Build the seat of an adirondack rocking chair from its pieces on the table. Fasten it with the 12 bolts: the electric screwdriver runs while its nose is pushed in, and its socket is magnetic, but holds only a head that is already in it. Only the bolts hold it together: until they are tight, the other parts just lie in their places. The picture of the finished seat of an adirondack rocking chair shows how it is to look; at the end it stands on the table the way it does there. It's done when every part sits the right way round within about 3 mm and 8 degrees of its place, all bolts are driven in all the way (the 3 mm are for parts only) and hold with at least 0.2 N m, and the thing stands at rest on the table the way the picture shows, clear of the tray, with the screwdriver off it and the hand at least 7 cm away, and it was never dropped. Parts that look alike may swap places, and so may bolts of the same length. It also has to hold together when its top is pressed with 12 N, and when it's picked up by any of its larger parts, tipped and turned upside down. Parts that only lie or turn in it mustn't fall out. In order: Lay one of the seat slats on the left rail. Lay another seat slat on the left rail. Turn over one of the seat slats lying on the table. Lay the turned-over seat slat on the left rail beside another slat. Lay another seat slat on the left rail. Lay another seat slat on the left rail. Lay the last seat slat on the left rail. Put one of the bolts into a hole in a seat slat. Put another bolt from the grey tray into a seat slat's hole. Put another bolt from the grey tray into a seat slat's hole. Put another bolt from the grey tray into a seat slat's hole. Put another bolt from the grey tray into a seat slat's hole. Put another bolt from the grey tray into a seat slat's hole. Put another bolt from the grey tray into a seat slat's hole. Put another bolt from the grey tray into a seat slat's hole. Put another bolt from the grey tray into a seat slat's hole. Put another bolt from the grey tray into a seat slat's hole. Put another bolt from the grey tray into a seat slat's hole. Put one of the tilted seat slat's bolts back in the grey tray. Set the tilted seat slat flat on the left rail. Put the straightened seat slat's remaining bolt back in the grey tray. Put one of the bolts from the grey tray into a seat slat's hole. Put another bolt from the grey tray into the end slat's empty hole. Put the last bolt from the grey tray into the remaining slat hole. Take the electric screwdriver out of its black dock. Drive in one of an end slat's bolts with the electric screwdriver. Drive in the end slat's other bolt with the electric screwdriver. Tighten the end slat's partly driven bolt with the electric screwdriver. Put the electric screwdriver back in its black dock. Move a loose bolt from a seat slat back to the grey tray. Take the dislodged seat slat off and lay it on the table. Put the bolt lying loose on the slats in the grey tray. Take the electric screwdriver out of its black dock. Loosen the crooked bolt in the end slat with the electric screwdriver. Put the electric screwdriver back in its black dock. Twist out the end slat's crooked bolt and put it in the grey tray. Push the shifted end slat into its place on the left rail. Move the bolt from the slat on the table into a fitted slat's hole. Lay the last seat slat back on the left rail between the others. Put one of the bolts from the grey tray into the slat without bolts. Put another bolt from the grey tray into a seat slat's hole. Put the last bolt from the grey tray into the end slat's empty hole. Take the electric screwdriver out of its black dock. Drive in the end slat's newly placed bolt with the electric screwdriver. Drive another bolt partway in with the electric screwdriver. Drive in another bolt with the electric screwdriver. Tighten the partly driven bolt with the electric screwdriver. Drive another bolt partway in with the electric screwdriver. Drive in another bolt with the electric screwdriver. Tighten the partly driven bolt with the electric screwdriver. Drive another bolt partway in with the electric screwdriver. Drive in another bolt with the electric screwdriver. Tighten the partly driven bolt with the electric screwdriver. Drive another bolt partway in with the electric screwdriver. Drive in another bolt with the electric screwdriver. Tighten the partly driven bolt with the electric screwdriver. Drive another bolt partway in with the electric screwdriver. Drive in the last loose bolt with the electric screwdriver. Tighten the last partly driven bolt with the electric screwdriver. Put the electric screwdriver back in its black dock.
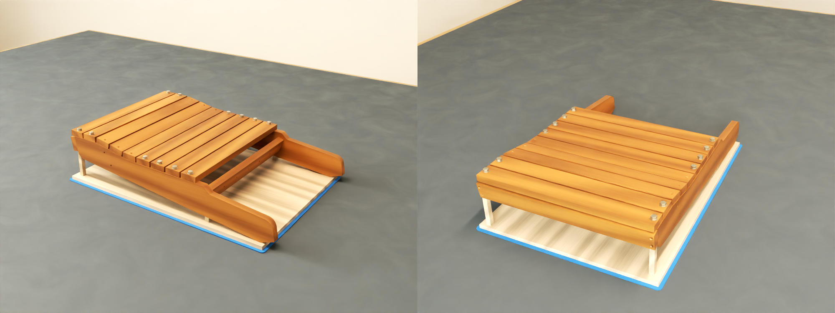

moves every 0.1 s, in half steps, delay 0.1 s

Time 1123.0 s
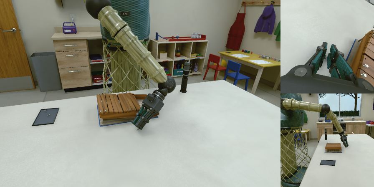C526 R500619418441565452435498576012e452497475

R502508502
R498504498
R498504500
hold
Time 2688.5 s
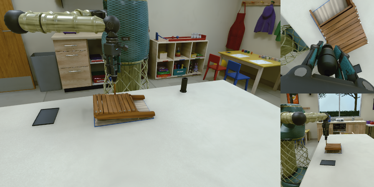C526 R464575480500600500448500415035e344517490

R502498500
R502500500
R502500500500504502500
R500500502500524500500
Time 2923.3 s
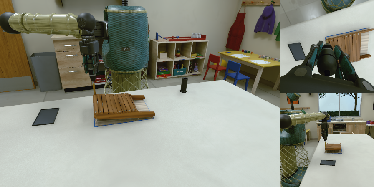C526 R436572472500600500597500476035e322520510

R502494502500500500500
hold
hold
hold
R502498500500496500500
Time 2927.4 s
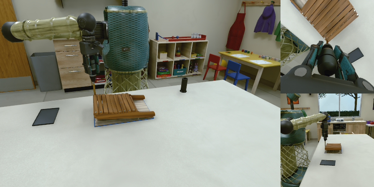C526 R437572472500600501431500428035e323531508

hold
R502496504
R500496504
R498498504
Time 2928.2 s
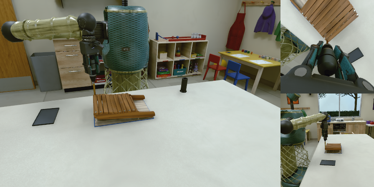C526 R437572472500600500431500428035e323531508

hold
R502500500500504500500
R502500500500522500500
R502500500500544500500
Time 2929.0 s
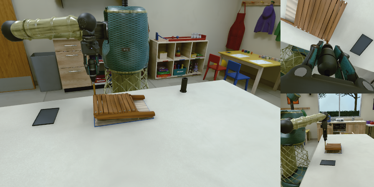C526 R437572472500600500408500461035e323530508

R500500500500602500500e498494502
R500500500500602500500
R500500500500602500500e498494502
R500500500500602500500
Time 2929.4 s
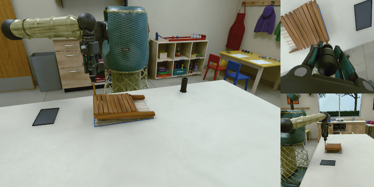C526 R437572472500600500407500536035e323528508

R500500500500602500500e498494502
R500500502500602500500
R500500502500602500500e498494502
R500500502500602500500
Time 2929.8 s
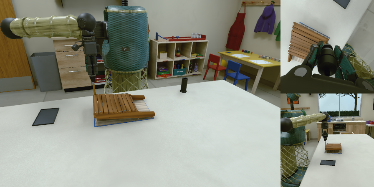C526 R436572472500600500466500594035e323526509

R500500500500602500500e498494502
R500500500500602500500
R500500502500602500500e498494502
R500500502500602500500
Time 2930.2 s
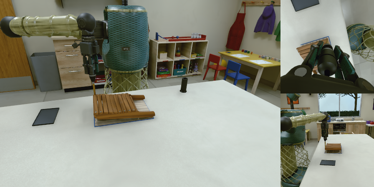C526 R436572472500600501541500591035e322525509

R502500502500602500500
R502500502500602502500e500494502
R502500502500602502500
R502500502500598500500e498496502
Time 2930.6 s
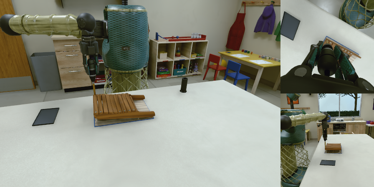C526 R436572472500600500589500546035e322523510

R500498502500580500500
R502500502500560500500
R502500500500532500500
hold
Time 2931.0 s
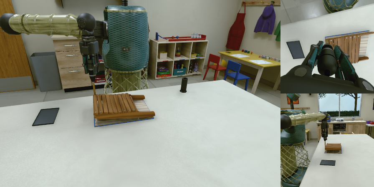C526 R436572473500600500598500478035e322521510

hold
R500500500500500500500
hold
hold
hold
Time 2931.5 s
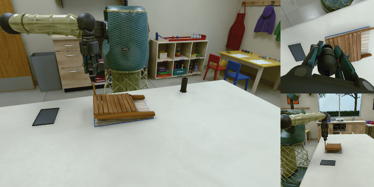C526 R436572473500600500596500474035e322521510

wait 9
R502498502500498500500
R502494502500494500500
R502490502
R500486502
hold
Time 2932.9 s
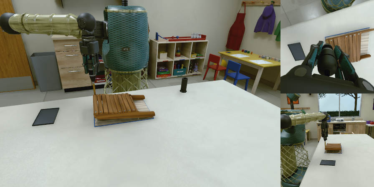C526 R436572473500600500597500476035e322521510

R502494500
hold
hold
R500496502
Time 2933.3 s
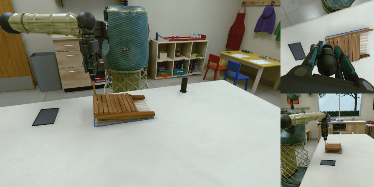C526 R437571473500600501597500476035e322520510

R500496502500498500500
R500496500500482500500e500508498
R500498500500462500500
R500500500500436500500
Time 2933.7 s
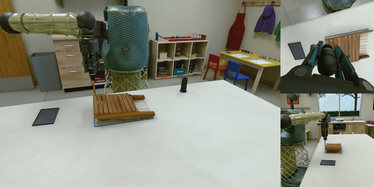C526 R436571473500600500598500482035e322521510

R500498500500412500500e500508498
R502496500500402500500
R502498500500400500500e502510498
R502498500500400500500
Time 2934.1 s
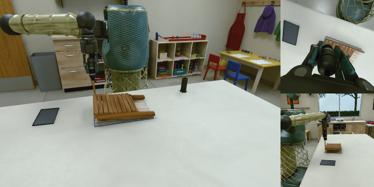C526 R436571473500600501592500540035e322522510

R500496498500398500500
R500496498500398500500e500510498
R502500500500398500500
R502498500500398500500
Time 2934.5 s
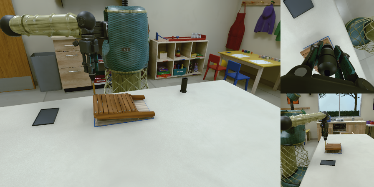C526 R436571472500600500539500592035e323524509

R502496500500398500500e502510498
R502496502500400500500
R502498500500400500500
R502496500500400500500e502508496
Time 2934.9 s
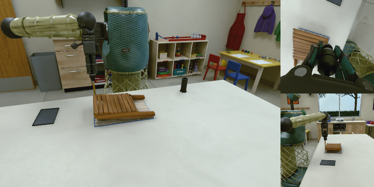C526 R436571472500600500465500594035e323527509

R504498502500398500500
R502500502502398500500
R502500502502398500500e502510498
R502496500500398500500
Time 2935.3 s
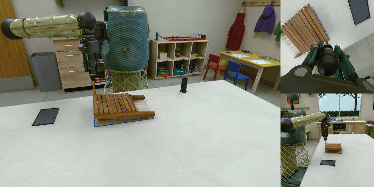C526 R437571472500600500410500544035e323528508

R502496500500400500500
R502496502500400500500e500510498
R502498504500400500500
R500498502500416500500
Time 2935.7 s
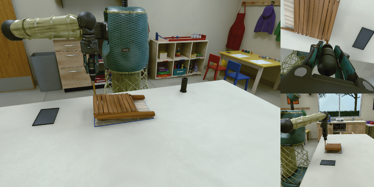C526 R437571472500600500405500469035e323530508

R500496500500436500500
R502498500500464500500
R502502500500486500500
hold
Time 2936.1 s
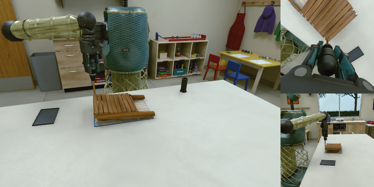C526 R437571472500600500430500429035e323530508

R500502500
R500500502
hold
R498498502
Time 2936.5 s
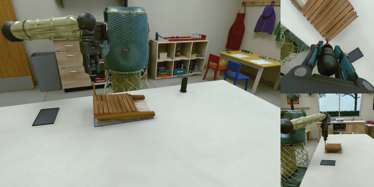C526 R437572472500600500431500428035e323531508

R498498500
R500496498
R504496498e506506494
hold
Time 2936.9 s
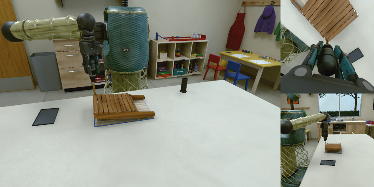C526 R437572472501600500431501428035e323531508

R504496502
R504496504
hold
R500496504
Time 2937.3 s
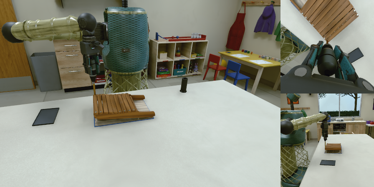C526 R437572472500600500431500428035e324532507

hold
R498498502
R498498500
R500498498
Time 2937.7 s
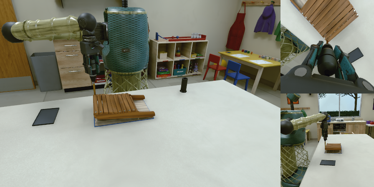C526 R437572472500600500431500428035e323532508

R502498500
hold
R502500502
R502500502500518500500
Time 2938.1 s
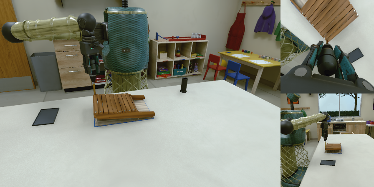C526 R437572472500600500431500428035e323532508

R502500500500540500500
R500500500500566500500e500498500
R500500500500588500500
R500500500500600500500
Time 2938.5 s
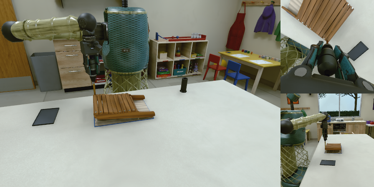C526 R437572472500600500413500450035e323531508

R500500500500600500500e500496500
R500500500500602500500
R500500500500602500500
R500500500500602500500e500496502
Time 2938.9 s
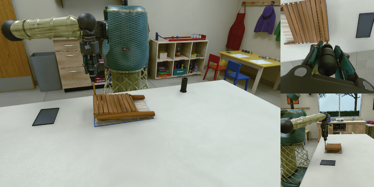C526 R437572472500600500403500522035e323529508

R500498500500602500500
R500498500500602500500
R500500500500602500500e498494502
R500500502500604500500
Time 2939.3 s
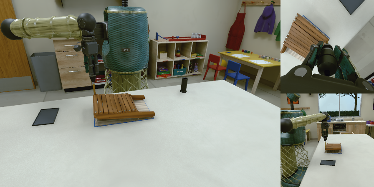C526 R436572472500600500437500578035e323527509

R500500502500602500500e498496502
R500500500500602500500
R500500502500602500500
R500500502500602500500e498496502
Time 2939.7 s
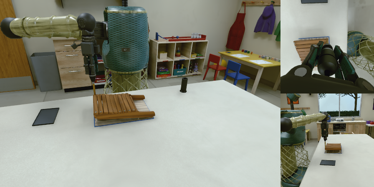C526 R436572472500600500519500598035e323526509

R502500502500602500500
R502500500500602500500
R502500502500602500500e498494502
R502500502500602500500
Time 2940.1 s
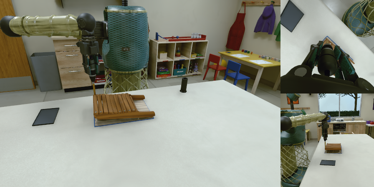C526 R436572472500600500576500565035e322524510

R500500502500600500500
R500500500500586500500e498496502
R500500500500564500500
R502500500500536500500
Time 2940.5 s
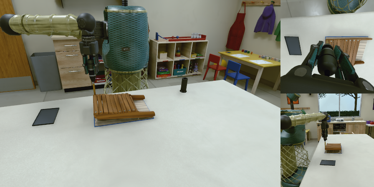C526 R436572473500600500599500490035e322522510

hold
hold
R500500500500500500500
hold
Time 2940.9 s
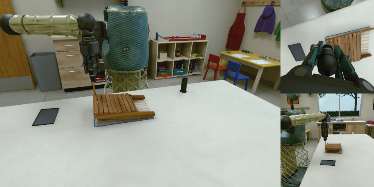C526 R437572473500600500597500474035e322522510

hold
hold
hold
hold
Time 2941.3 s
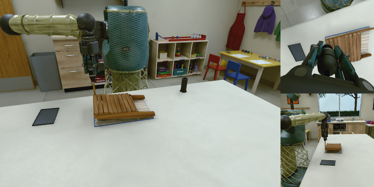C526 R436572473500600500597500474035e322522510

hold
hold
hold
hold
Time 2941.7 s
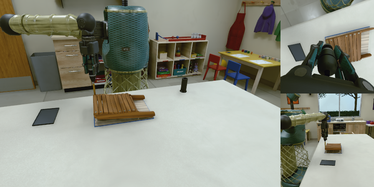C526 R436572473500600500597500474035e322522510

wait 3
R502498502500498502500
R502496502500496502500
R500492500500496500500
R500486500
hold
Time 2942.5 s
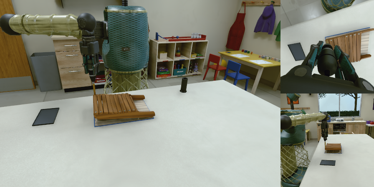C526 R436572473500600500597500476035e322522510

hold
hold
hold
hold
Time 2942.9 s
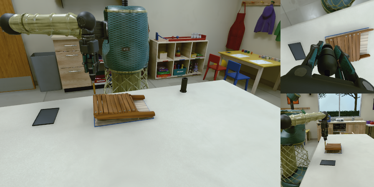C526 R436571473500600500597500476035e322521510

hold
R502496502500484500500
R500496502500464500500
R500498500500438500500e500510498
R500498500500414500500
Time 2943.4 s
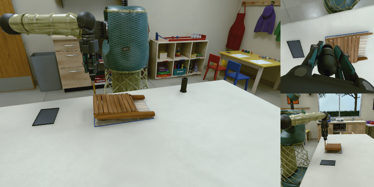C526 R436571473500600500599500489035e322521510

R502498500500402500500
R502496500500400500500e500512498
R502496500500400500500
R500498500500400500500
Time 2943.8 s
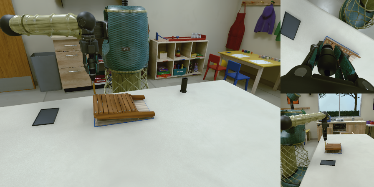C526 R436571473500600500584500555035e322524510

R500496498500398500500e500508498
R502498500500398500500
R502498500500398500500
R502498500500400500500e502512496
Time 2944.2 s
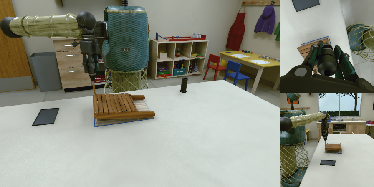C526 R436571472500600500522500597035e323526509

R502498500500398500500
R502498500500400500500
R502498500500398500500e502510498
R502496500500398500500
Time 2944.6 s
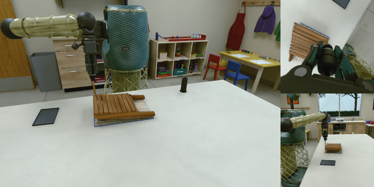C526 R436571472500600500458500591035e323527509

R502498502500398500500
R502496502500400500500e504508496
R502496502500400500500
R502500502500398500500e504510498
